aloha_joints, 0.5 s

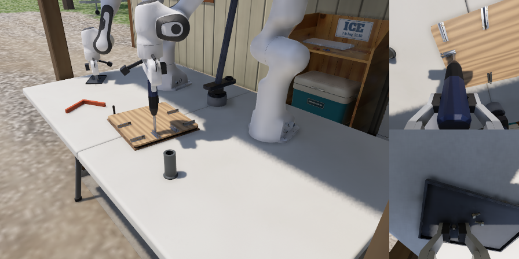R joints -79 28 17 139 -32 15 -195, 315 -750 16, 0 0 -100, 32 95 0, 11. L joints 16 -7 20 145 4 41 11, 424 95 218, 1 -1 -100, -38 -93 0, 33. Camera 945 966 587, -56 -67 -48, -77 64 0
[0.285, -0.124, 0.347, 2.534, 0.071, 0.718, 0.192, 0.42, -1.383, 0.496, 0.293, 2.433, -0.554, 0.270, -3.400, 0.13]

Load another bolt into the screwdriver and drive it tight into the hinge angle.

[0.286, -0.124, 0.347, 2.534, 0.072, 0.718, 0.192, 0.00, -1.409, 0.468, 0.314, 2.451, -0.540, 0.281, -3.418, 0.05]
